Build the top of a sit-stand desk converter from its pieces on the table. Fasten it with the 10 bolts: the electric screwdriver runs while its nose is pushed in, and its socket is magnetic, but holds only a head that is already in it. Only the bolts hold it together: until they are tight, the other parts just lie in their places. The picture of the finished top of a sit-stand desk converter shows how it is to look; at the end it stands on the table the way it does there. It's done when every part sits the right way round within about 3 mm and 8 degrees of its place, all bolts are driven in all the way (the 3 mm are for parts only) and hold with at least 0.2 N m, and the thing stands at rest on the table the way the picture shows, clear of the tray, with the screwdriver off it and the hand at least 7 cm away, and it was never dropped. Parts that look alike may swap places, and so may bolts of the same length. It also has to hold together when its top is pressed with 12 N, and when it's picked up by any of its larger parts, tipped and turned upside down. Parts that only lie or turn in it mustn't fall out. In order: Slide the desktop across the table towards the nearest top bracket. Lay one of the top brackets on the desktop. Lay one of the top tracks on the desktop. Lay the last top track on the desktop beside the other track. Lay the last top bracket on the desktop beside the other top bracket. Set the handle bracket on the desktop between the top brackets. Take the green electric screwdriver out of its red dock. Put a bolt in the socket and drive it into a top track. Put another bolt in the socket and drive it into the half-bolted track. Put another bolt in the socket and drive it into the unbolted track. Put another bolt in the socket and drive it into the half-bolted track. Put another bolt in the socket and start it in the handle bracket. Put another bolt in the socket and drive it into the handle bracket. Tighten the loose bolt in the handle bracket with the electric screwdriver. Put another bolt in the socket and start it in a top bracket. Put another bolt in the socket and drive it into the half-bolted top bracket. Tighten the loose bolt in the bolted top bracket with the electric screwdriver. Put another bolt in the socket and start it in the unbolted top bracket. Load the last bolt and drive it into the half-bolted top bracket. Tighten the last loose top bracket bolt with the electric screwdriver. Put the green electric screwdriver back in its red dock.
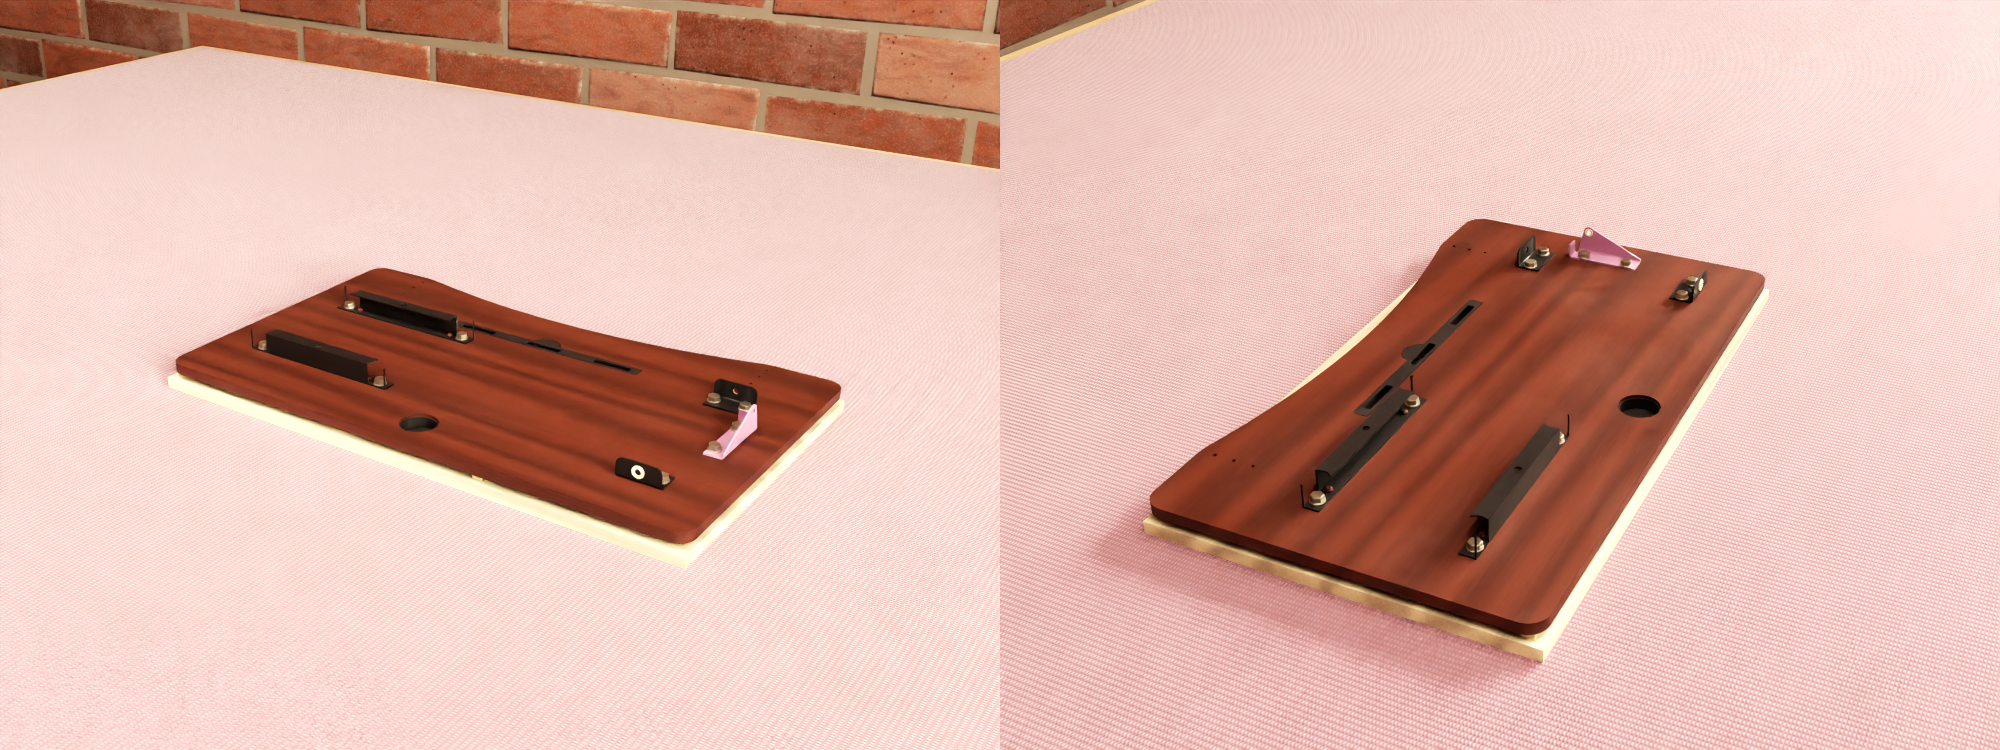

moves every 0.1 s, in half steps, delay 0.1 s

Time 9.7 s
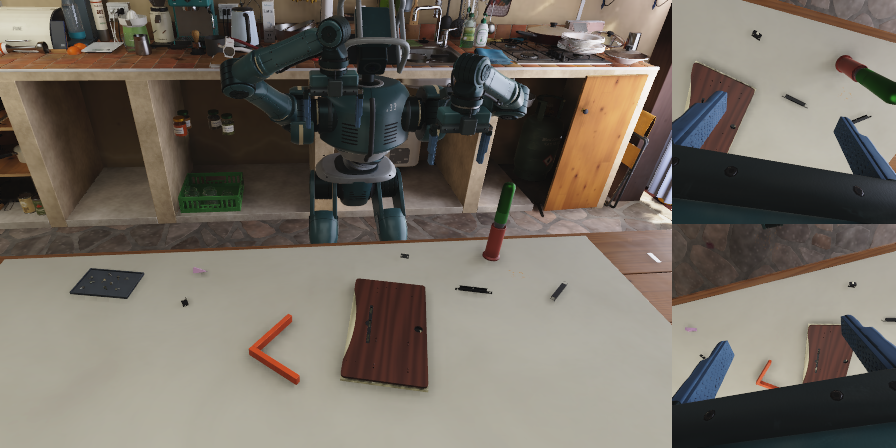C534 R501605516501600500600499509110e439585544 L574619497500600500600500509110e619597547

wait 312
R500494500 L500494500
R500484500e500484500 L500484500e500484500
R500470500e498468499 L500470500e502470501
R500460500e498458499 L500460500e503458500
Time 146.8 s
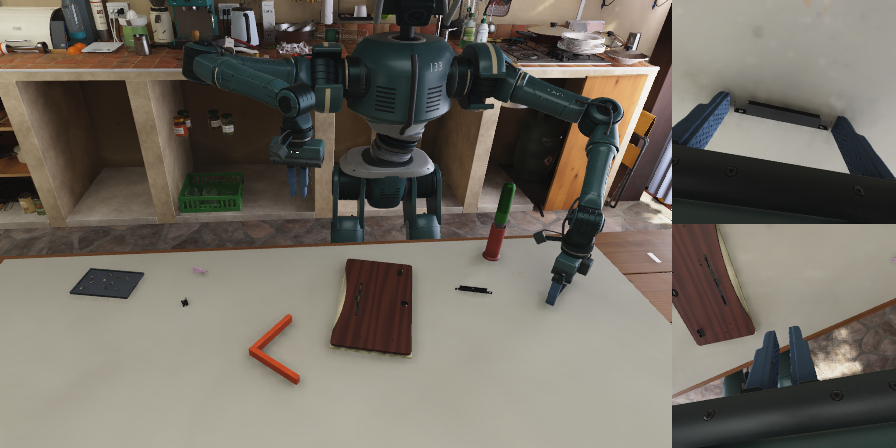C534 R481630475500600500401500516012e423570523 L648696468500600500569500572104e671601527

hold
L500500500500500500494
hold
L500500500500500500494
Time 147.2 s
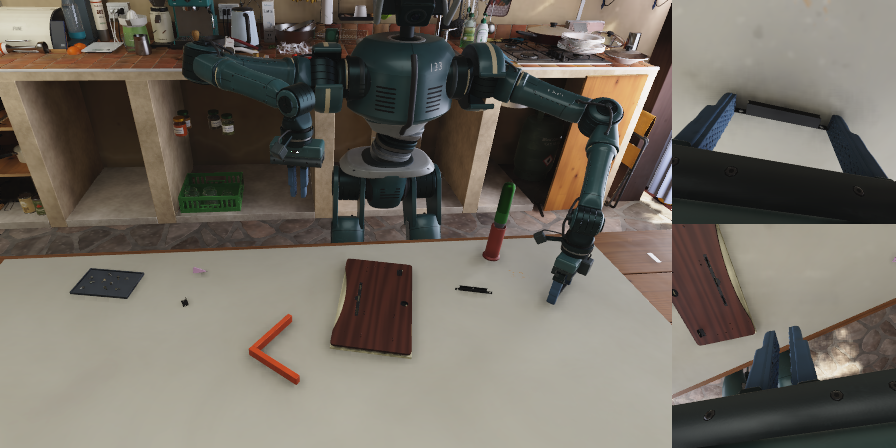C534 R481630475500600500401500516012e423570523 L648696468500600500569500572093e671601527

hold
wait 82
R500500500500500500511
R512504497500498497500 L500486500
R529510491500496493500 L498464499
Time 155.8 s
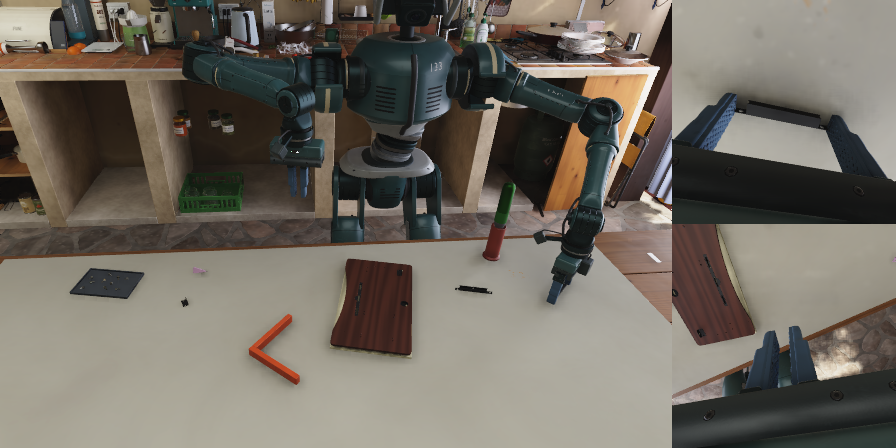C534 R481631475500600499401500516012e423570523 L648696468500600500569500572093e671601527

R553518484501494486500 L497446498
R575528478502492480500 L492438497500498503500
R589532473503490475500 L467442494500490510500
R595530468500490473500 L437452491500482520500
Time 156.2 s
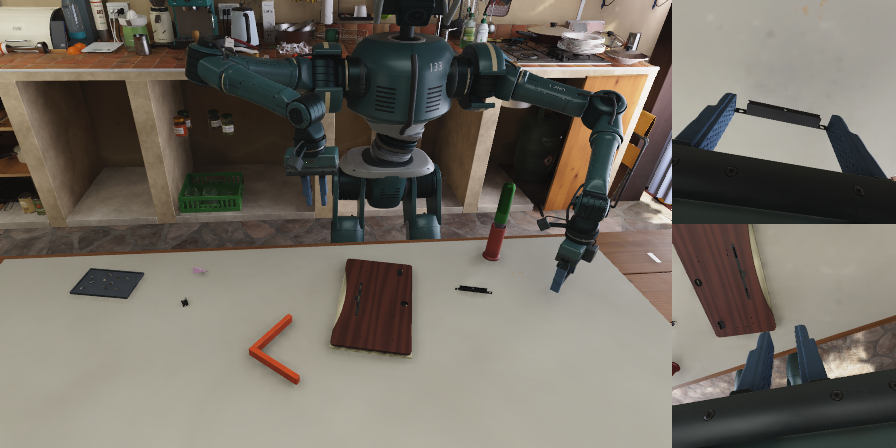C534 R497636470514599501401514510023e429569513 L645683468497600500567502574093e674596530

R596526463498490472500e541502446 L415466491500478524500
R596524463500490473500 L405476488500478527500
R596526463500490473500 L403484484502476528500
R597528464498490472500 L404486482503476530500
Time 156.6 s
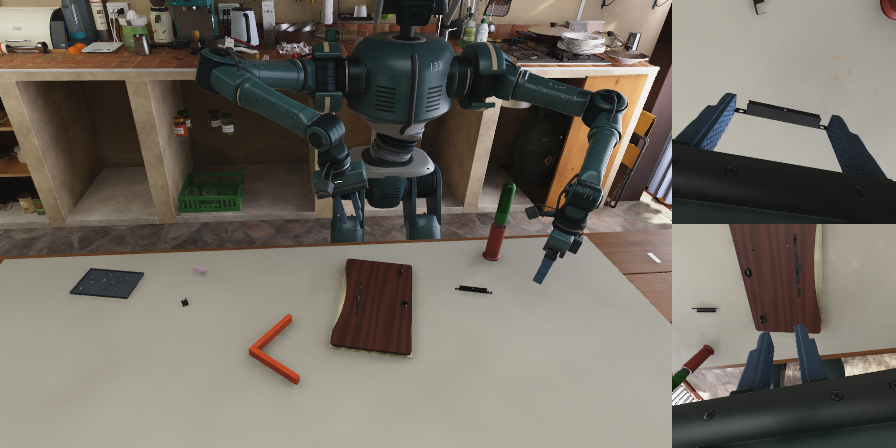C534 R517642462533594503406533503023e439571502 L626677465478598498552513585093e672597527

R595528468497490470500 L407486482505476531500e485508477
R594526469496492472500 L411484483505476531500
R589528473496492475500 L411482483506478529500
R582528475496492478500 L410482484508478530500
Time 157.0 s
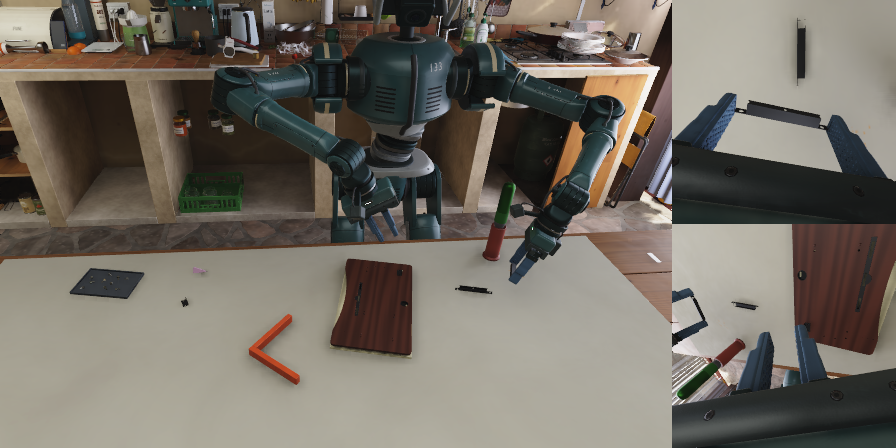C534 R534647456548587504413549496023e446577494 L609674462460592496535519592093e669598524

R567528482497496483500 L410482484509478529500
R554528490500498490500e536520477 L411482483509478529500
R546530498 L410480484511480530500
R540530502 L409482486512480531500
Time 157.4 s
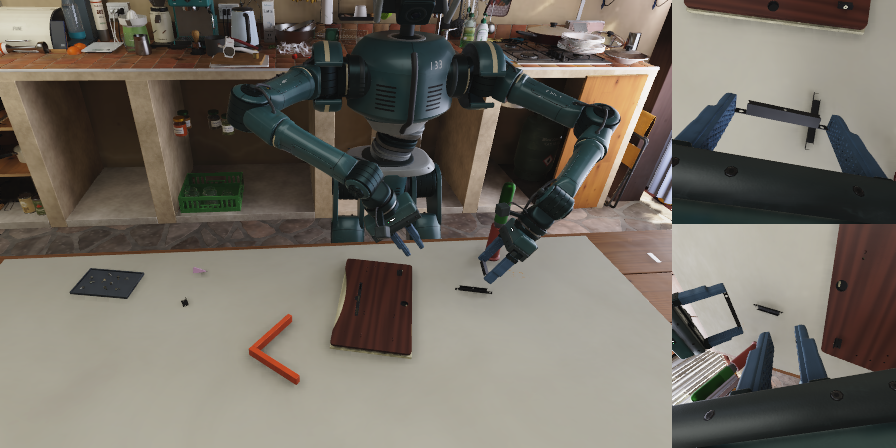C534 R548653453557582506418557493023e455584488 L589670458442582495515517597093e665602519

R532528503498500499500 L409484489513482529500
R526518502 L409476486513482529500
R515512503 L415476488514484528500
L422478488513486527500
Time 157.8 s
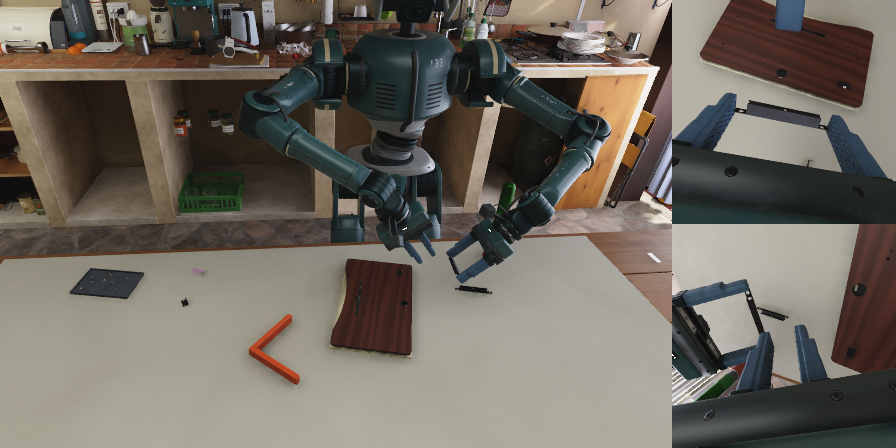C534 R555658454558582505419558493023e461587485 L570666456427568494499508600093e658607514

L440484491511488523500
L460490493507492515500
L480496498504496508500
hold
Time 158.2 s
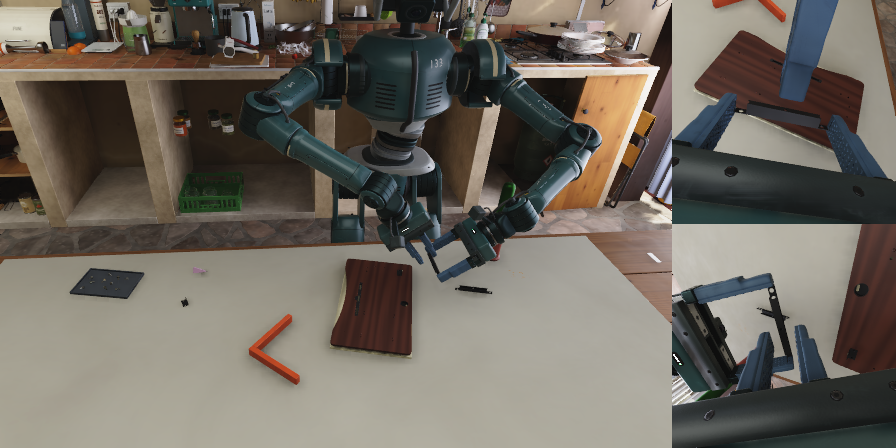C534 R555658454558582505419558493023e461587485 L558663454419558492491501600093e653612511

L500500500500500500500
L500500500
hold
hold
hold
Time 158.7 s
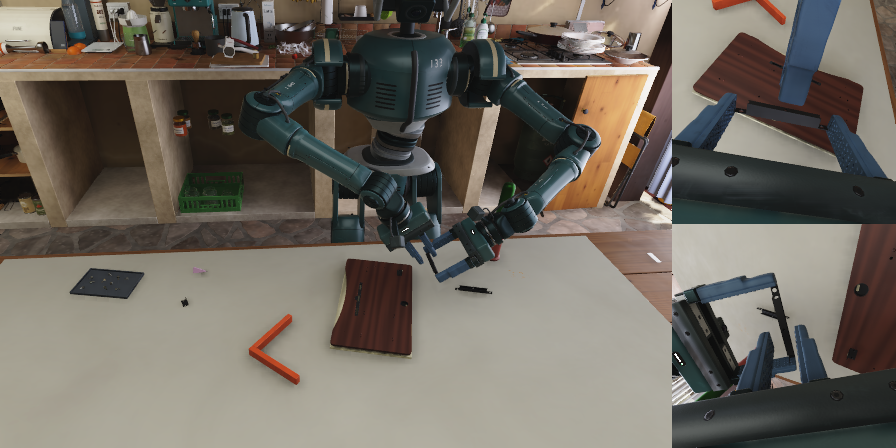C534 R555658454558582505419558493023e461587485 L558663454418557492491500600093e652612511

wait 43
R503504500
R508514499
R514522501
R518526503
R516524502
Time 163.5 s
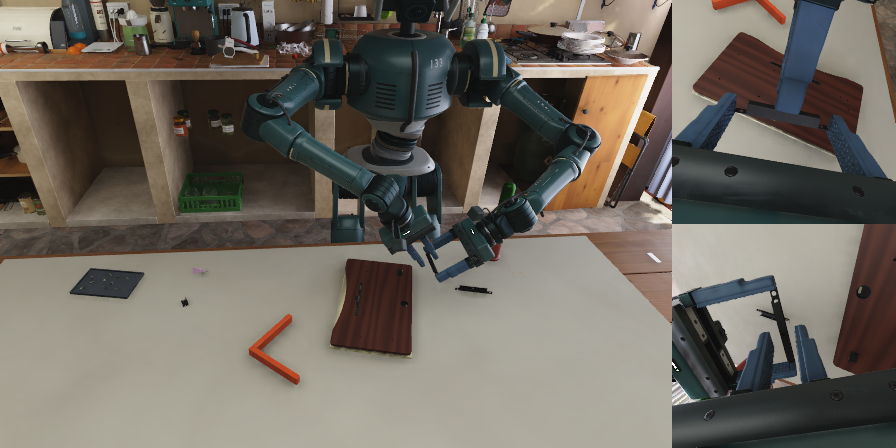C534 R557661454557582505419558493023e463589484 L558663454418557492491500600093e652612511

R510516500
R506506499
R503502500
hold
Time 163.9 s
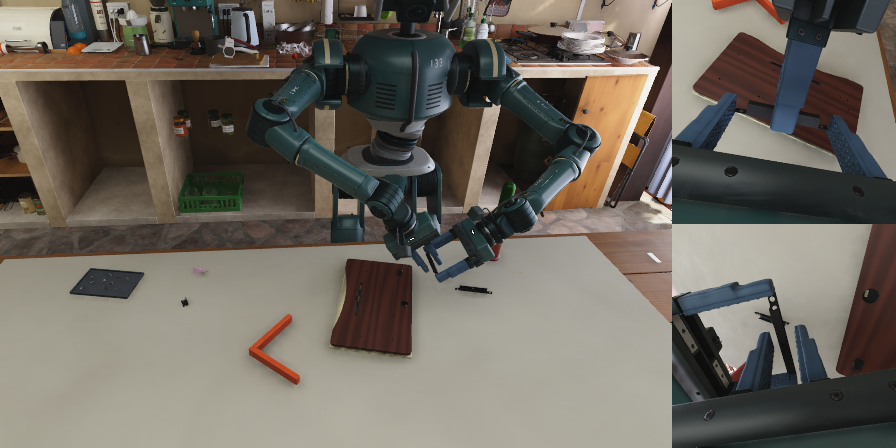C534 R559664454558582505419558493023e466591483 L558663454418557492491500600093e652612511

hold
R500500500500500500493
hold
R500500500500500500493
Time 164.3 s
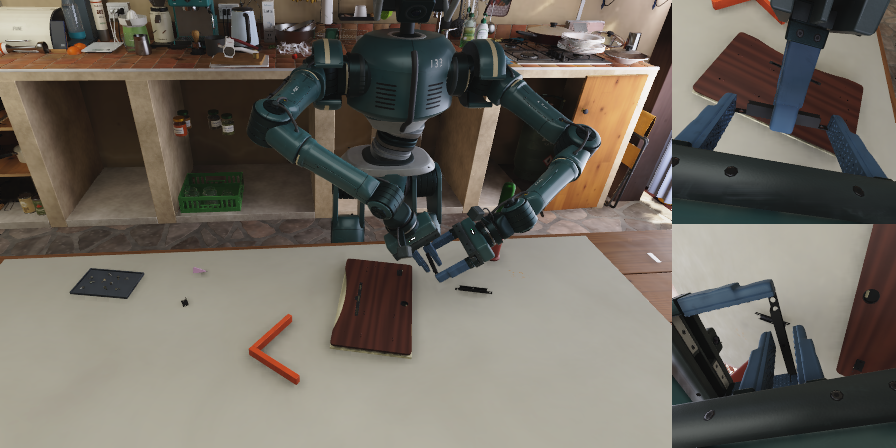C534 R559664454558582505419558493016e466591483 L558663454418557492491500600093e652612511

R500500500500500500494
R500500500500500500495
hold
R500500500500500500497
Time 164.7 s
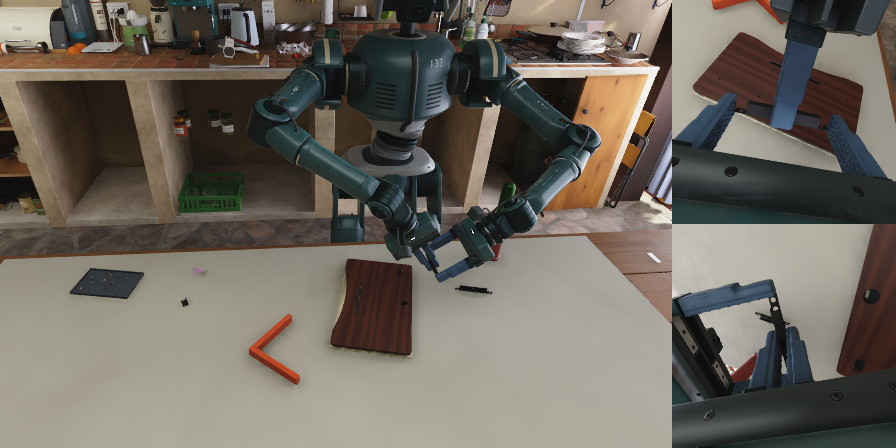C534 R559664454558582505419558493007e466591483 L558663454418557492491500600093e652612511

hold
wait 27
L500500500500500500515
hold
hold
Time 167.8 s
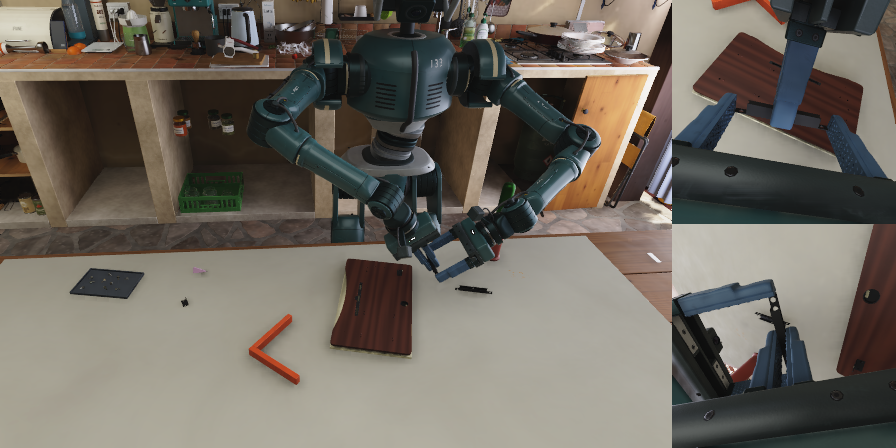C534 R559664454558582505419558493007e466591483 L558663454418557493491500600097e652612511

hold
hold
L509492501
L523482502
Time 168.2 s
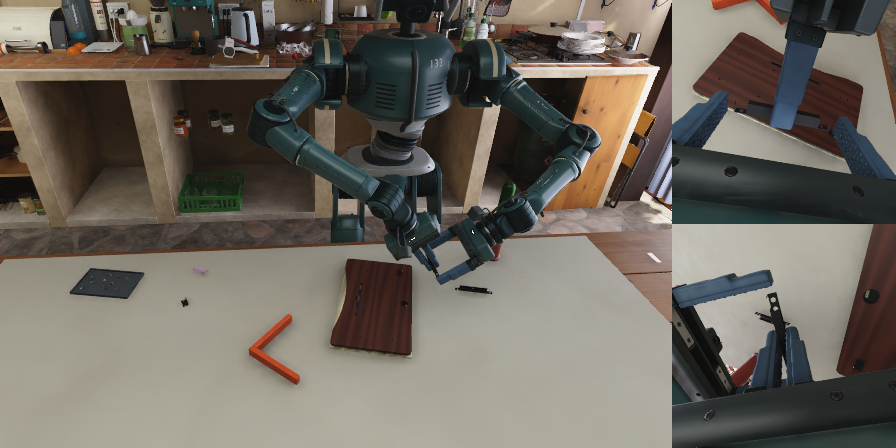C534 R559664454558582505419558493007e466591483 L559663454418557493491500600108e653612511

L539470504
L550464509500500497500
R492506494501502506500 L558454519500500490500
R479514485501504516500 L563446533501500481500
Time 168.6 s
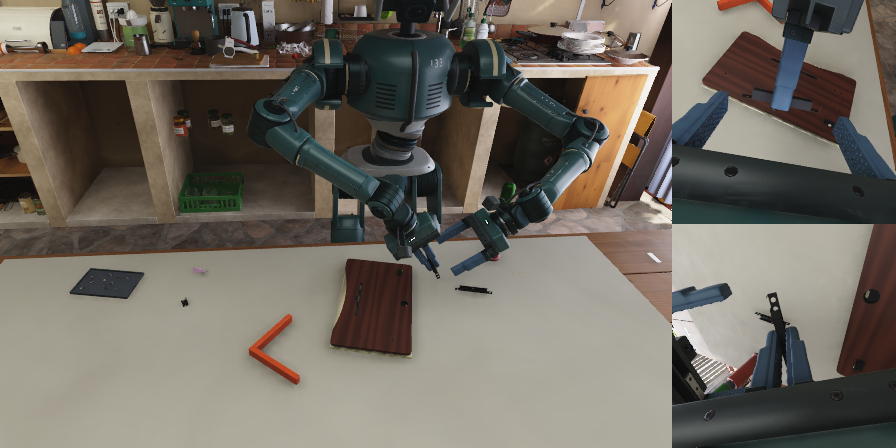C534 R559664454557582505418558493007e466591483 L567656456419559492491501600108e658609514

R467522474502508524500 L564442541503500475500
R461528465502512531500 L564440544504500474500
R459532461503512534500 L561438542504502471500
R459532461501512536500 L560436541504502471500
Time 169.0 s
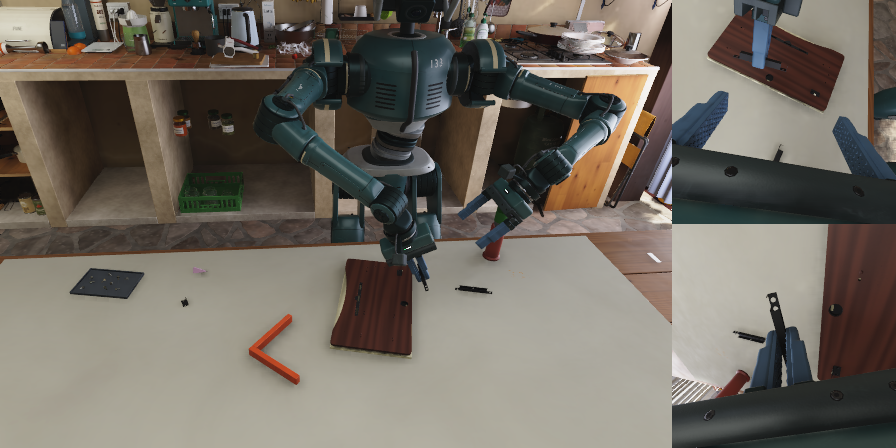C534 R551671447538592503408538501007e472588481 L582642465433574493491501600108e670593523

R458532462500514534500 L562440545504500471500
R457532464500514534500 L565448550504500471500
R456532466500514534500 L572458554503500468500e523458544
R457532464498512533500 L579466557505500466500
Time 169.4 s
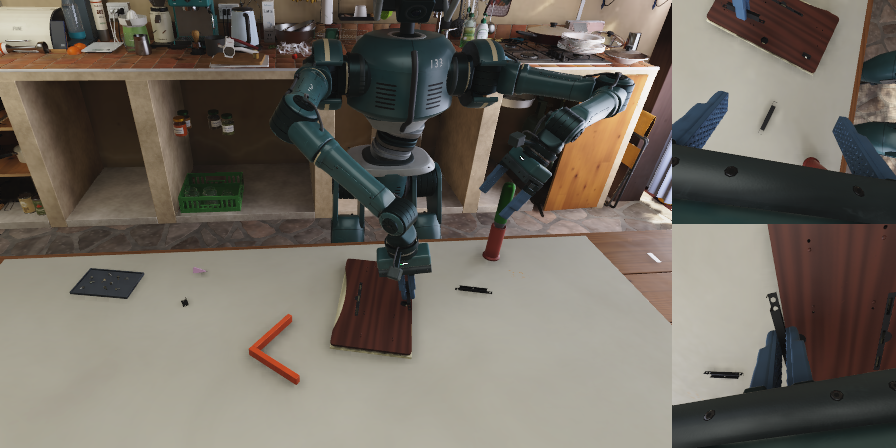C534 R543677440517599502402517509007e480587479 L594631474448585494491501600108e674586530

R468536469497510528500 L581476561506502465500
R481544482498506516500 L581488561506502465500
R493536493498502506500 L583498560504500464500
R497522498 L583506560504500464500
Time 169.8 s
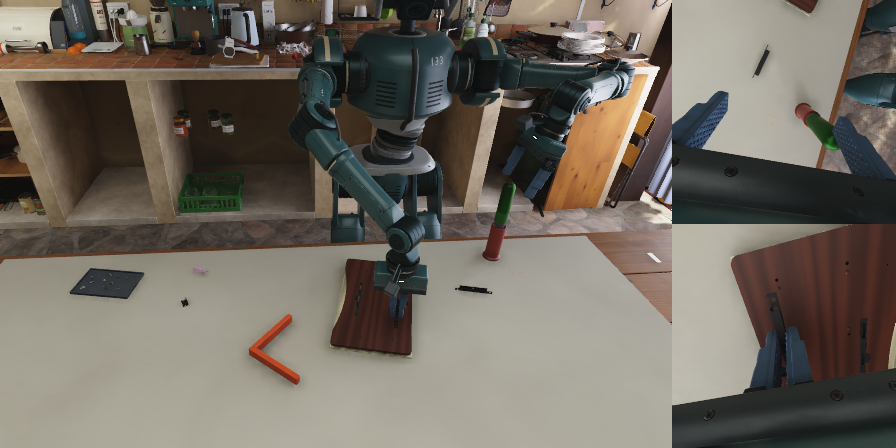C534 R537685435501600500401501515007e489591479 L611627487471596497491501600108e679580541

L577508558506500465500
R500502500 L565506550505500469500
L550504536505502476500
L534502525503502485500
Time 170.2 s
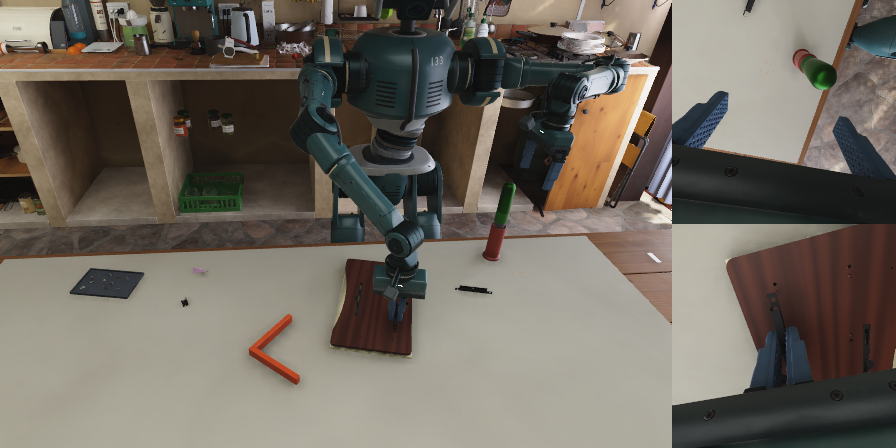C534 R537687434501600499401501515007e490593479 L628628499496600499491500600108e682580552

L519502514501500491500
hold
hold
hold
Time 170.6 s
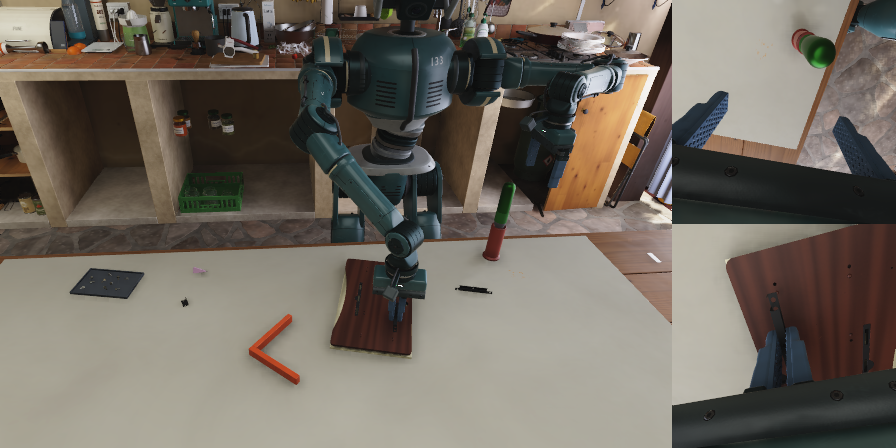C534 R537687434501600499401501515007e490593479 L630628500500600500491500600108e682581554

hold
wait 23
R498504499
R498508496
R498510496
